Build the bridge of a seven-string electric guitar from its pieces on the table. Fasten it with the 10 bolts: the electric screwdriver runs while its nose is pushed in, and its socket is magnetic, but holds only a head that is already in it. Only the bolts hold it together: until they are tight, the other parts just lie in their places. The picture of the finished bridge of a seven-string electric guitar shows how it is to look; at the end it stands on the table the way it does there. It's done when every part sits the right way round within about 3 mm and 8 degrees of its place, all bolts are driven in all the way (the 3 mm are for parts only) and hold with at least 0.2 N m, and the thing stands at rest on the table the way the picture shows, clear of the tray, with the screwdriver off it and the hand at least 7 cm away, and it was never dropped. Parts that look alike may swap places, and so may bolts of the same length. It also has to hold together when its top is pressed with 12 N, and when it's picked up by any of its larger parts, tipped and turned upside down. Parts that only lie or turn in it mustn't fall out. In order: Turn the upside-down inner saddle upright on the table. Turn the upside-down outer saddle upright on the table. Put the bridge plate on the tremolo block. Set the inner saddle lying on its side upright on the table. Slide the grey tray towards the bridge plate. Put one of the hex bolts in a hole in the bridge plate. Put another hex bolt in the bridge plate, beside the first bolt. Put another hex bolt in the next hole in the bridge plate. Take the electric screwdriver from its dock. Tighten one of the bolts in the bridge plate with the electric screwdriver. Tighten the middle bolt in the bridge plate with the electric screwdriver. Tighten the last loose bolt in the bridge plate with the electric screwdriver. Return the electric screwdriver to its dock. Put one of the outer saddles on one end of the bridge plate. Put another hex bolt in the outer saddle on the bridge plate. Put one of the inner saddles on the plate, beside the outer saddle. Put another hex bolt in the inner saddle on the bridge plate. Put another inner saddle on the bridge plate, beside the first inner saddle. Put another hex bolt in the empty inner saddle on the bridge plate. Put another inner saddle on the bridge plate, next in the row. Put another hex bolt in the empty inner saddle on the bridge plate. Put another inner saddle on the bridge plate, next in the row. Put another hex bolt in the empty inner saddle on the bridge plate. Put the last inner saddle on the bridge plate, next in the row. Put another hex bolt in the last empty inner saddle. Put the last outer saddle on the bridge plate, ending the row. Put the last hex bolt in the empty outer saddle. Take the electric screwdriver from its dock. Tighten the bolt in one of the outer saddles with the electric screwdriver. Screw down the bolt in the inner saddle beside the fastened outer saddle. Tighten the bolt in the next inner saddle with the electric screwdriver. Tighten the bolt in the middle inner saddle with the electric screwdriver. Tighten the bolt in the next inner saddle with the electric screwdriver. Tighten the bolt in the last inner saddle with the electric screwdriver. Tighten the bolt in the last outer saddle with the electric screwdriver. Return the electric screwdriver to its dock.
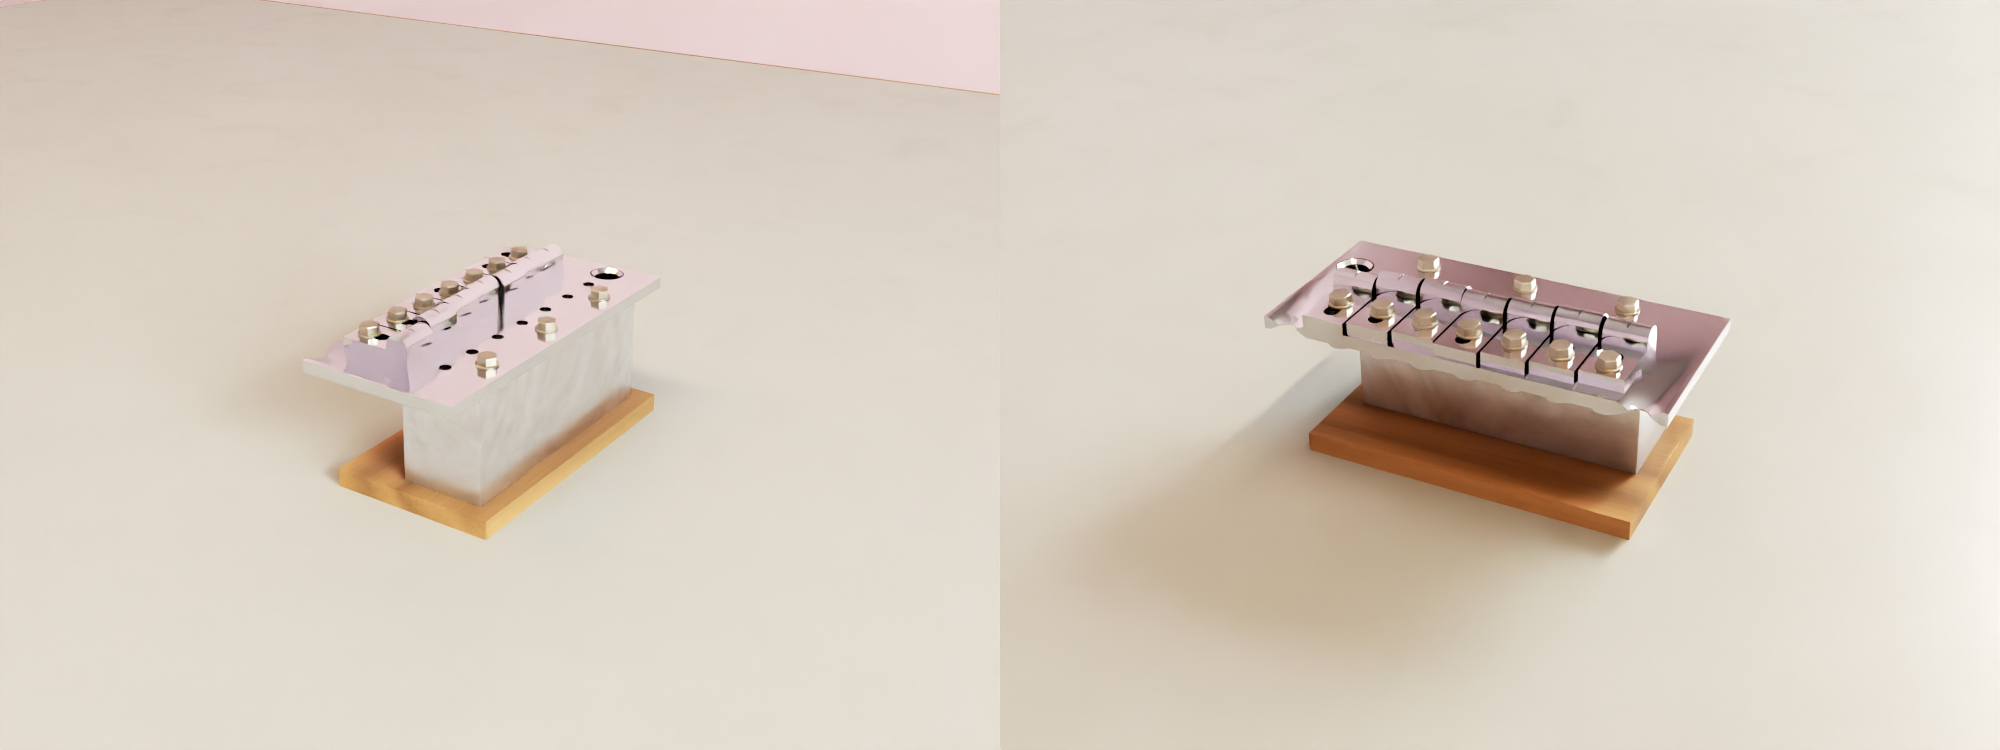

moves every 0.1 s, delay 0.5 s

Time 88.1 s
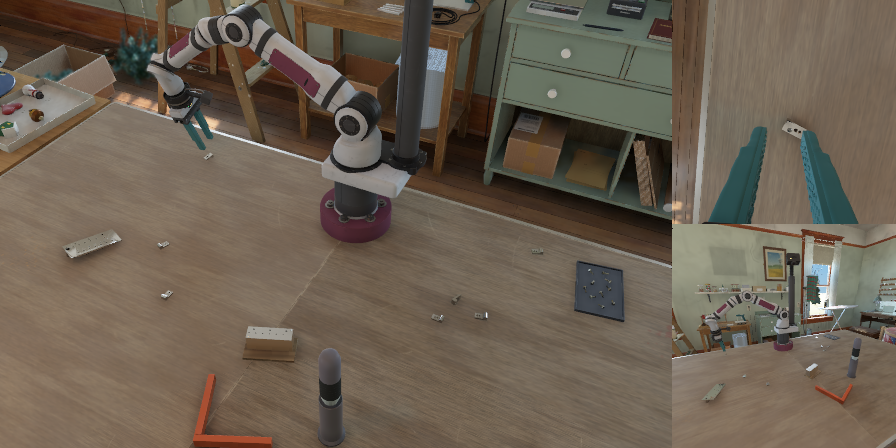C542 R414729583526595519456529415029

R499501499520529505500
R499501499521528506500
R499501500522528507500
R499502500522527507500
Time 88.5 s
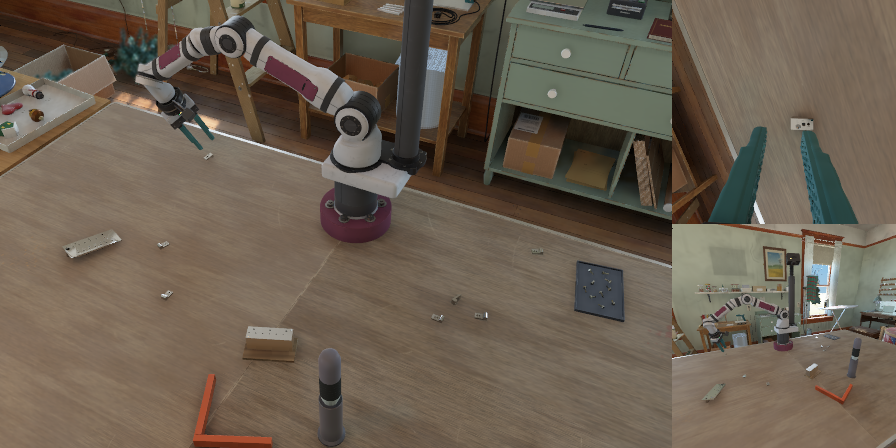C542 R413729582535590526426544448029

R499502500522526508500
R498503500523525509500
R498503500522523509500
R499505500519519509500
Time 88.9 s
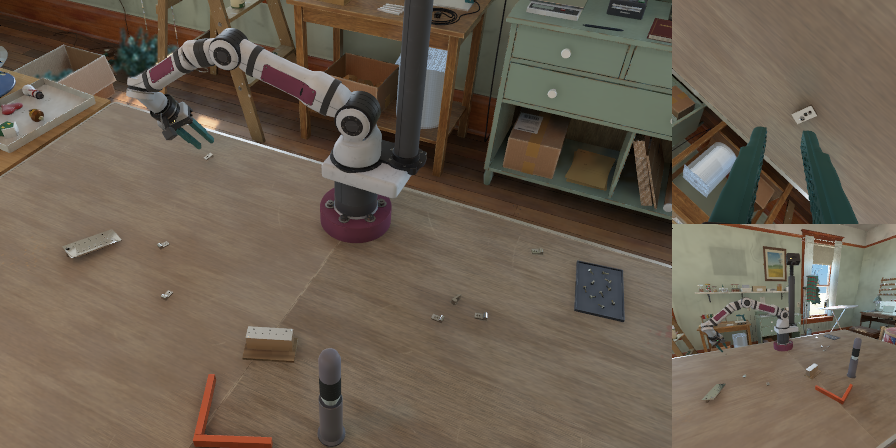C542 R412730581544582535411546506029

R500506500515514507500
R500507500510509504500
R499508499505505503500
R499506499
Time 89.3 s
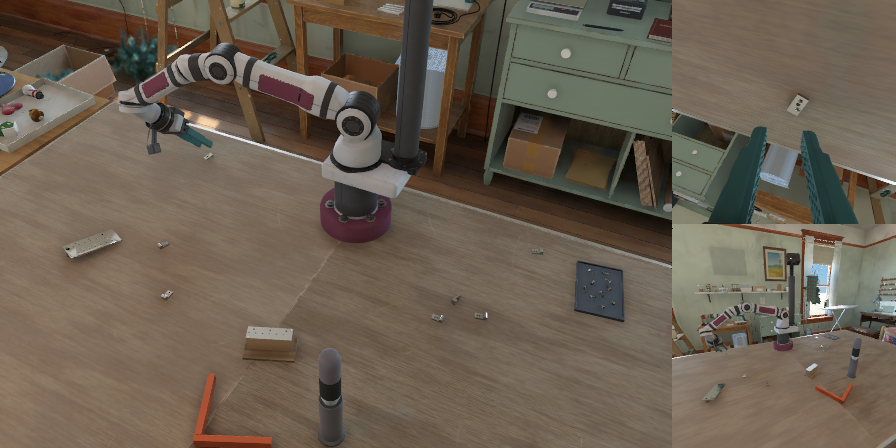C542 R410732582551575543419525553029

hold
R500500500500500500500
hold
hold
